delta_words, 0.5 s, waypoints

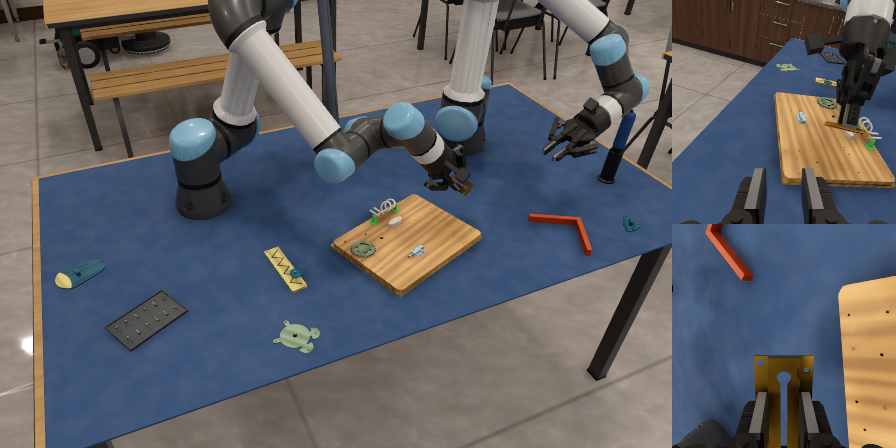R 302 773 1135, 58 76 31, -62 65 -43, 18. L 540 707 1167, -78 33 -52, -60 -18 78, 22. Camera 925, 0 63 78, 100 -1 0

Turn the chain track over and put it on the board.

R left 5 down 50 away 7 tipnear 15 ccw 5 tipleft 22 close 18 L right 85 down 27 near 7 tipaway 18 ccw 8 tipright 17
